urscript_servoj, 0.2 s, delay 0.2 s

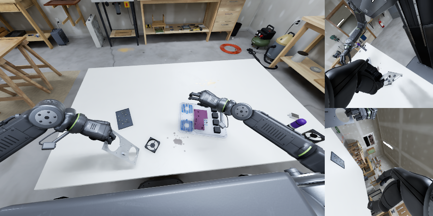R joints -4 64 -16 120 102 -15 -69, 477 -209 1000, 63 29 -72, 32 75 58, 48, tips 13 9 105, 20 70 106, 5 70 105, -8 34 54, -18 33 48. L joints 21 72 -29 136 100 -71 -50, 308 187 1009, 2 -1 -100, 16 99 -1, 0, tips 14 -40 102, 19 -46 105, 5 -44 103, -8 -36 47, -18 -35 43. Torso joints 790. Base. Head -6 54. Camera 125 -8 1451, 58 -6 -81, -10 -99 0
servoj([-0.0632, 1.1114, -0.2796, 2.0994, 1.7716, -0.2628, -1.1990]) # right
rq_move(102) # right
set_thumb([0.013, 0.009, 0.105]) # right
set_index([0.020, 0.070, 0.106]) # right
set_middle([0.005, 0.070, 0.105]) # right
set_ring([-0.008, 0.034, 0.054]) # right
set_little([-0.018, 0.033, 0.048]) # right
servoj([0.3636, 1.2530, -0.5079, 2.3756, 1.7425, -1.2354, -0.8643]) # left
rq_move(255) # left
set_thumb([0.014, -0.040, 0.102]) # left
set_index([0.019, -0.046, 0.105]) # left
set_middle([0.005, -0.044, 0.103]) # left
set_ring([-0.008, -0.036, 0.047]) # left
set_little([-0.018, -0.035, 0.043]) # left
set_torso([0.790])
set_base([0.000, 0.000, 0.0000])
set_head([-0.1036, 0.9419])

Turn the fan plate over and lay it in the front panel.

servoj([-0.2174, 0.7921, -0.0185, 2.0511, 2.0799, -0.6577, -1.9201]) # right
rq_move(82) # right
set_thumb([0.013, 0.006, 0.105]) # right
set_index([0.020, 0.074, 0.106]) # right
set_middle([0.005, 0.072, 0.105]) # right
set_ring([-0.008, 0.034, 0.055]) # right
set_little([-0.017, 0.033, 0.050]) # right
servoj([0.8937, 1.0018, -0.7921, 2.2620, 1.8638, -1.3539, -0.6773]) # left
set_thumb([0.015, -0.046, 0.099]) # left
set_index([0.018, -0.041, 0.103]) # left
set_middle([0.005, -0.042, 0.102]) # left
set_torso([0.789])
set_head([-0.1038, 0.9432])
